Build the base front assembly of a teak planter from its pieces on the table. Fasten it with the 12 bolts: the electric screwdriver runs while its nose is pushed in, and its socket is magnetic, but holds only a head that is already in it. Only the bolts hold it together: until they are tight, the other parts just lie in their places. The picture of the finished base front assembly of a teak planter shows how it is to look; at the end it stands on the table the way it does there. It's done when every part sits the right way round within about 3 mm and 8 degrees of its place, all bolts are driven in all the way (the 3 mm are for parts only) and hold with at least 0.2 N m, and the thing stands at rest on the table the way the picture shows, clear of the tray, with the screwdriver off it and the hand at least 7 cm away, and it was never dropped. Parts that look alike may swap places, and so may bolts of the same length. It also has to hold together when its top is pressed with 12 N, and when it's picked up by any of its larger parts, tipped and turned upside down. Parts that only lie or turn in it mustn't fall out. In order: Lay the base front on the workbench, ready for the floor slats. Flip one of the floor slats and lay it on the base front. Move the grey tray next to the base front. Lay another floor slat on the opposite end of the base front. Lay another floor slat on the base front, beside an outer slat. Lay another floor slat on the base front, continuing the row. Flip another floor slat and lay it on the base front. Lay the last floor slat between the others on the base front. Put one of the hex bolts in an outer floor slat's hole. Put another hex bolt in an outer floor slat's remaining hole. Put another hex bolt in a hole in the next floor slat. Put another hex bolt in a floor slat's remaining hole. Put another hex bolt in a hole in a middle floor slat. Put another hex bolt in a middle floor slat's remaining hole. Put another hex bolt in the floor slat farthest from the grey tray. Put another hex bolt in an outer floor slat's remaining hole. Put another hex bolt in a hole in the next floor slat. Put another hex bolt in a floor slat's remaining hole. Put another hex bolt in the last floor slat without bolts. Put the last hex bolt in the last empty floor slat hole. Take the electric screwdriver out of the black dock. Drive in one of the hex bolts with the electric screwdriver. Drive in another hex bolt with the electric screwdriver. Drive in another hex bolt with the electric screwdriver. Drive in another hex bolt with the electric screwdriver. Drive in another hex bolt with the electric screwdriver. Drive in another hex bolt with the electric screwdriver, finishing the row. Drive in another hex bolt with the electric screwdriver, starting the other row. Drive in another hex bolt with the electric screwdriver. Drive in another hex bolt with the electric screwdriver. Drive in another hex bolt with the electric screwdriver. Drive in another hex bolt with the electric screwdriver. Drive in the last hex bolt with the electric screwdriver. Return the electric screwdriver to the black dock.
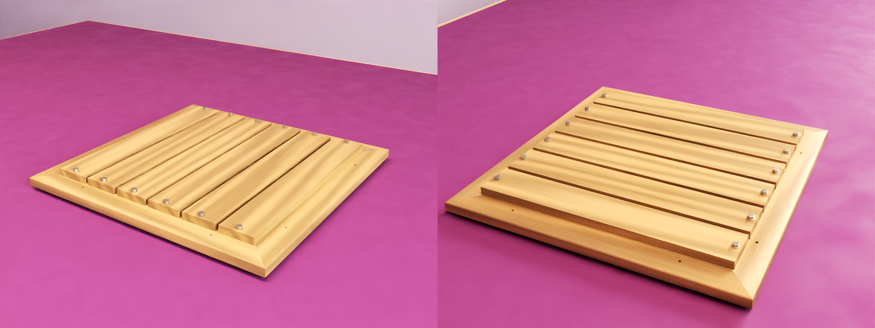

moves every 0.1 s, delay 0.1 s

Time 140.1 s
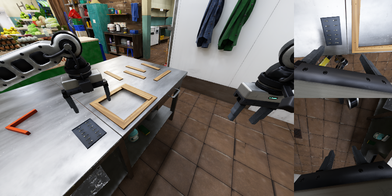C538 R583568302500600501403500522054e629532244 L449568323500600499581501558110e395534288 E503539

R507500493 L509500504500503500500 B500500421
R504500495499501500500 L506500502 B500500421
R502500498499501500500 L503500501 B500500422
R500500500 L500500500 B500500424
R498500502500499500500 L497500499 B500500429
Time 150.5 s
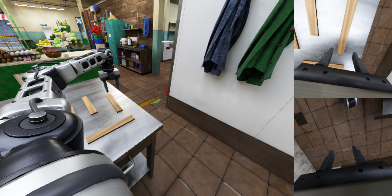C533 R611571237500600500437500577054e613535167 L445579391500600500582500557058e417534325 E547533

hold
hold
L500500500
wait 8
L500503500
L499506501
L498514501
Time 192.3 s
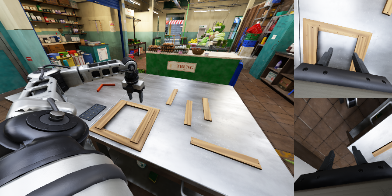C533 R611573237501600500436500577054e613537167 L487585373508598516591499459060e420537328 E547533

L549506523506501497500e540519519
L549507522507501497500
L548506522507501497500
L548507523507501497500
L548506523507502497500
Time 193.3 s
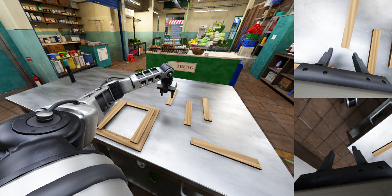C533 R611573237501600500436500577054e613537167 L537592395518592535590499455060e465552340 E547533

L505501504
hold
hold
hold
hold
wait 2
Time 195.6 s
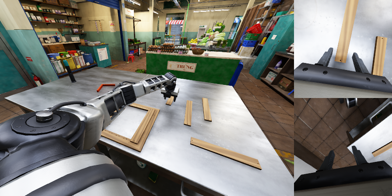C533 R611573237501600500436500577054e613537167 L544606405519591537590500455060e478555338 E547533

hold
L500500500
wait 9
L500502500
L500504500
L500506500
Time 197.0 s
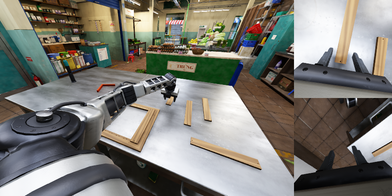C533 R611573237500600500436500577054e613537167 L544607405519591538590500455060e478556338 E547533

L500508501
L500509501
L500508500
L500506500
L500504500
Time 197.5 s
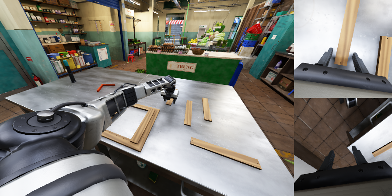C533 R611573237500600500436500577054e613537167 L544611405519591538590500455060e479557338 E547533

L500502500
hold
L500500500500500500460
L500500500500500500460
L500500500500500500460
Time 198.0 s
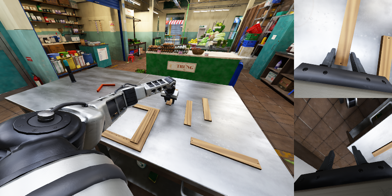C533 R611573237500600500436500577054e613537167 L544612405519591538590500455038e479557338 E547533

L500500500500500500490
L500500500500500500490
L500500500500500500490
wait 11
L500498500
L500496500
L500489499
L499483497
L497481489
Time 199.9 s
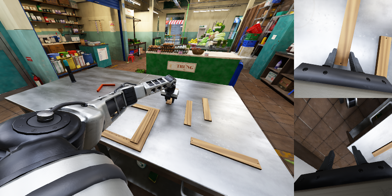C533 R611573237500600500436500577054e613537167 L544609405519591537590500455038e478556338 E547533

L495484478
L492491465
L490497455
L489500450
L488500448
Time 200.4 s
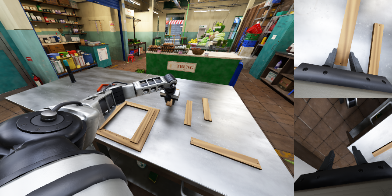C533 R611573237500600500436500577054e613537167 L540603385519590538590500456038e462556339 E547533

L488501447
L488501447
L487502447
L487502448
L489505454
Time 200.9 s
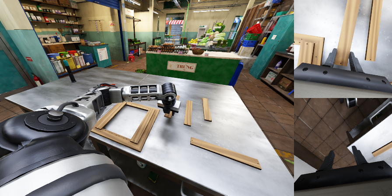C533 R611573237500600500436500577054e613537167 L534603360519591538590500455038e452557338 E547533

L492509464
L495514476
L498517488
L500515496
L500511500
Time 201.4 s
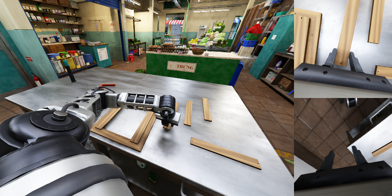C533 R611573237500600500436500577054e613537167 L531610347519591537590500456038e449560336 E547533

L501506500
L501503500
hold
hold
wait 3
L500500500500500500520
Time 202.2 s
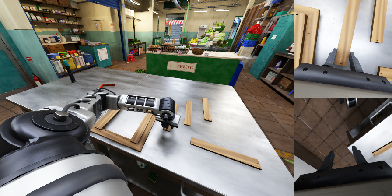C533 R611573237500600500436500577054e613537167 L531612347519591537590500455038e449561336 E547533

hold
hold
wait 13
L500499500
L500496500
L500489500
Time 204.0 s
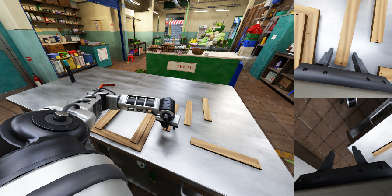C533 R611573237500600500436500577054e613537167 L531612347519591537590500455058e449561336 E547533

L500481500
L501475501498500501500
L501472503496500502500
L503471507492500504500e511493505
L505472510488500506500
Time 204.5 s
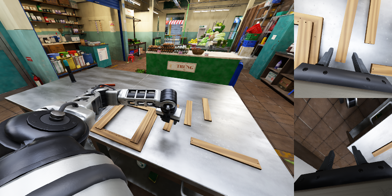C533 R611573237500600500436500577054e613537167 L531600347517593534589500455058e451556338 E547533

L506473512486500507500
L507473513485500508500
L506475512485500508500
L506477511486500507500e525482505
L504482508490500505500
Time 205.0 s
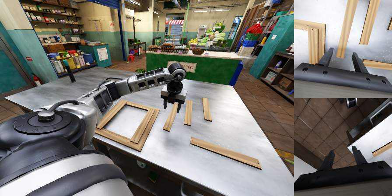C533 R611573237501600500436500577054e613537167 L534585354504600508589500455058e465549341 E547533

L502488505494500503500e510486502
L501495502
hold
hold
L500500500
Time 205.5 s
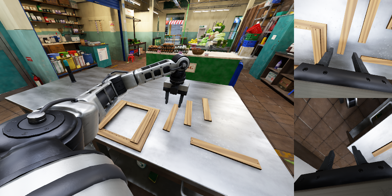C533 R611573237501600500436500577054e613537167 L535581356500600500589500455058e467546342 E547533

hold
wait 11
L500503500
L500507501e498497501
L501516502
L501525503e497503500
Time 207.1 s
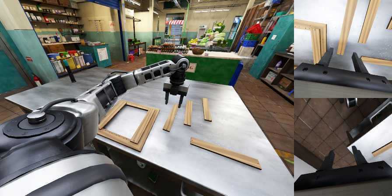C533 R611573237500600500436500577054e613537167 L535582356500600500589500455058e467546342 E547533

L501533503
L501535504
L502534504
L502531503
L502522502
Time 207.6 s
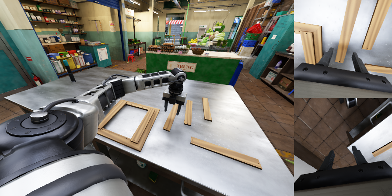C533 R611572237500600500436500577054e613537167 L536598358500600500589500455058e466550341 E547533

L501513501
L500505500
hold
hold
hold
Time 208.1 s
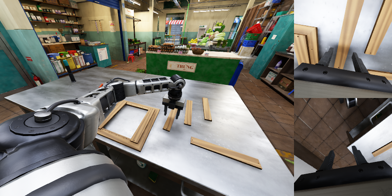C533 R611572237500600500436500577054e613537167 L537604358500600500589500455058e466552340 E547533

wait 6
L500501500
hold
L501503500
L501506500
L500509500
L499511499
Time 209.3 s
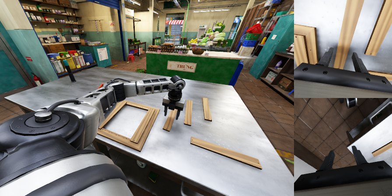C533 R611572237500600500436500577054e613537167 L537606358501600500589500455058e467552340 E547533

L500510499
L500509500
L500506500
L500503500
L500501500
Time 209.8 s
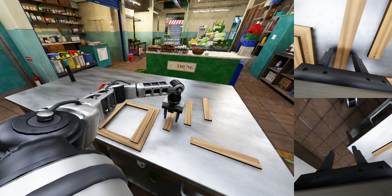C533 R611572237500600500436500577054e613537167 L537611358500600500589500455058e466554340 E547533

L500501500501500500460
L500500500501500500460
L500500500500499500460
L500500500500499500490
L500500500500500500490
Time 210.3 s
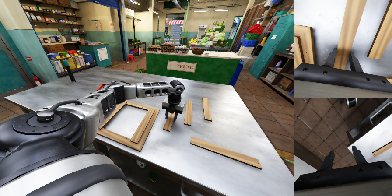C533 R611572237500600500436500577054e613537167 L537611358500600501590500456038e466554340 E547533

L500500500500500500490
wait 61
L500498500
L500496500
L500489500
L500481500
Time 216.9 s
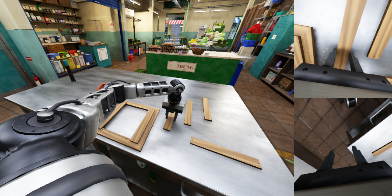C533 R611572237500600500436500577054e613537167 L537609358500600501590500456038e466554340 E547533

L498475501
L496472500
L488473499
L477478498
L465484498
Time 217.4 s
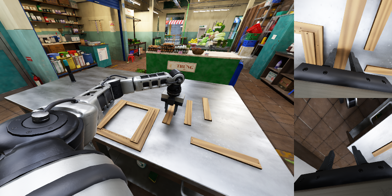C533 R611572237500600500436500577054e613537167 L531596358501600501590500456038e461548341 E547533

L457488497499499500500
L453489496499498500500
L452490495
L452490496
L451490496499499501500
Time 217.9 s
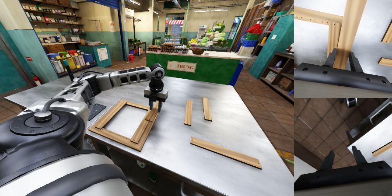C533 R611572237500600500436500577054e613537167 L510590356501600501591499458038e442544338 E547533

L452490496
L453490497500498500500
L452490497
L452490496
L452489495499499501500
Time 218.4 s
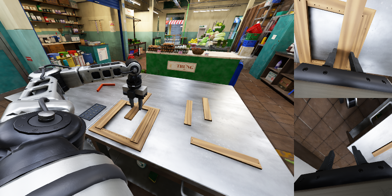C533 R611572237500600500436500577054e613537167 L481584353501600500591499460038e415533323 E547533

L452489496
L454491497500499500500
L458492497500498500500
L467494498
L480496499
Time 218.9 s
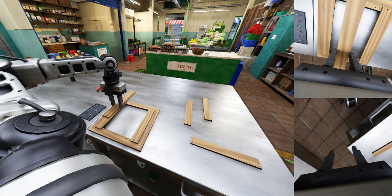C533 R611572237500600500436500577054e613537167 L459580352501600500592499462038e402524307 E547533

L490497500
hold
hold
hold
hold
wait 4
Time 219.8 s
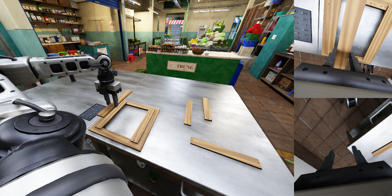C533 R611572237500600500436500577054e613537167 L456579351500600500592500462038e401523305 E547533

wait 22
L500501500
L499504500
L498509501
L497518502
L497527503
L496534504e501504504
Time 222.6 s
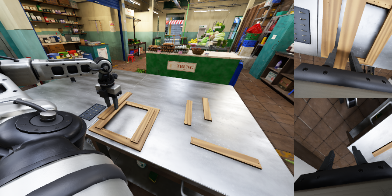C533 R611572237500600500436500577054e613537167 L455585352500600499592500462038e401523305 E547533

L495537505
L496535505
L496531504
L498520503
L499510501
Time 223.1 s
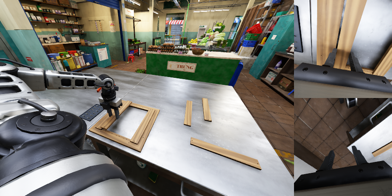C533 R611574237500600500436500577054e613537167 L453604354500600499593500462038e403525308 E547533

L500503500
L500501500
hold
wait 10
L500501500
L500502500500499500500
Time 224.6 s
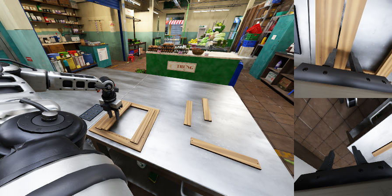C533 R611573237500600500436500577054e613537167 L453605355500600500593500462038e403525309 E547533

L500504499
L500504499
L500503499
L500502500
hold
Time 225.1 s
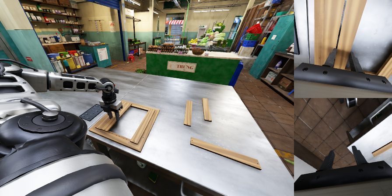C533 R611573237500600500436500577054e613537167 L453607354500600500593500463038e403526309 E547533

hold
hold
hold
hold
L500500500500500500516
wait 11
L500498500
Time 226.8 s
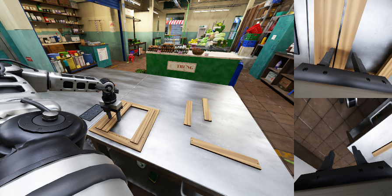C533 R611573237500600500436500577054e613537167 L453607354500600500593500463054e403525309 E547533

L500495500
L500486500
L501477499
L502468498
L503462497
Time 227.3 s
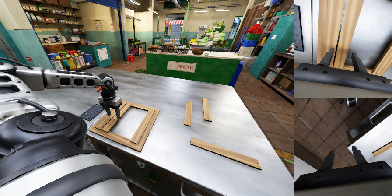C533 R611573237500600500436500577054e613537167 L453598354500600500593500463054e402524307 E547533

L504459496
L505461494500501500500
L504471495
L502483498
L501493499
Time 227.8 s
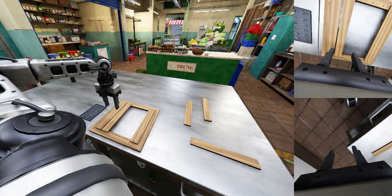C533 R611574237500600500436500577054e613537167 L455581352500600500592500462054e401523304 E547533

Le500504501
L500500500
hold
hold
hold
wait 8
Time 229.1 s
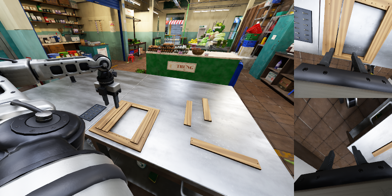C533 R611574237500600500436500577054e613537167 L455580352500600500592500462054e401524304 E547533

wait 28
E491503
E466510
E433521
E400532
E380539
E375540
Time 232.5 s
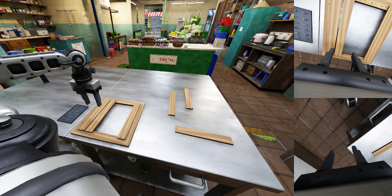C537 R606572262500600500421500561054e623536194 L429579339500600500599500483054e386522281 E534537

E388536
E416526
hold
hold
hold
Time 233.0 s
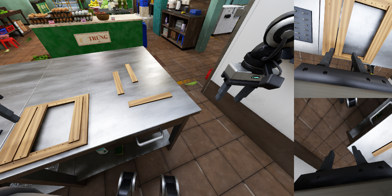C547 R572568313500600500401500510054e622532265 L380575286500600500593500538054e374518214 E502547

hold
hold
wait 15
L501500501500500500504
L505500503500498500500
L512500506500496500500
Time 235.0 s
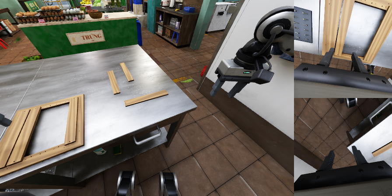C547 R571568314500600500400500509054e622531266 L380575285500600500592500539058e374518213 E501548

L524501512500492500500
L534501517500489500500
L541500520500487500500
L544500521500486500500
L545500522500485500500
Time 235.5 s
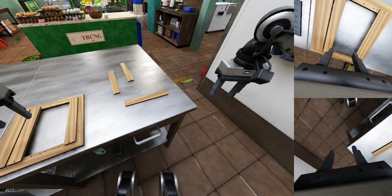C547 R571568314500600500400500509054e622531266 L394575292500600500585500553058e372522223 E501548

L545500523500485499500
L545500523500485499500
L545501523500485500500
L545501523500485500500
L545501524501485500500e518515551
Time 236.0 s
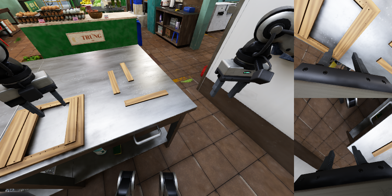C547 R571568314500600500400500509054e622531266 L420575305500600500566500575058e375534254 E501548

L545501523501485500500
L545501523500485500500
L545501522500485499500e528507545
L545500522500485499500e528497541
L544500522500485500500e530490537
